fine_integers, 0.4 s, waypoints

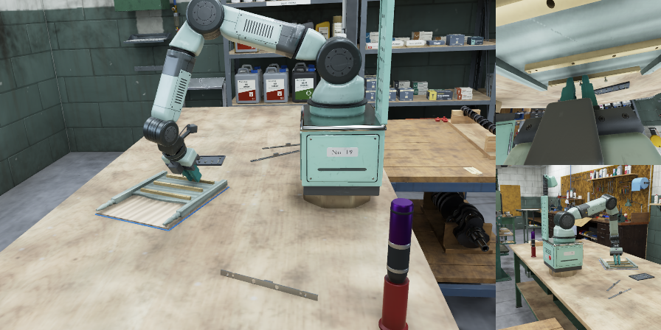R 430 -52 799, -21 -56 -80, 94 -35 0, 16. Camera 81 1213 1284, 13 -93 -33, -99 -12 -5
42978,-5221,79864,22005,15316,-7283,1607

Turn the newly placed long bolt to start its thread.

42775,-6266,80396,24804,17611,-2010,1907
